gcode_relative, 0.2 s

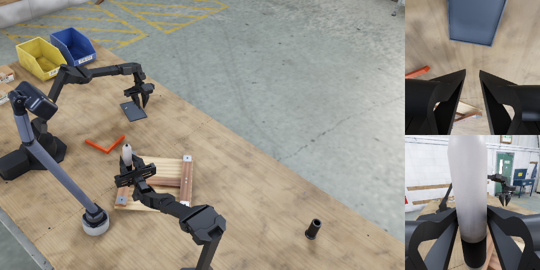R 163 1 267, 31 95 2, 95 -31 1, 32. L 539 333 95, -9 -29 -95, 97 -24 -2, 20. Camera -453 -778 1339, 59 43 -69, 66 -74 10

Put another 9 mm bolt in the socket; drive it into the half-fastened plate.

T1 G91 G1 X0.0 Y0.0 Z0.0 A0.0 B0.0 C0.0 S21.4
T2 G91 G1 X0.3 Y1.3 Z0.2 A0.1 B-0.3 C-0.8 S20.5
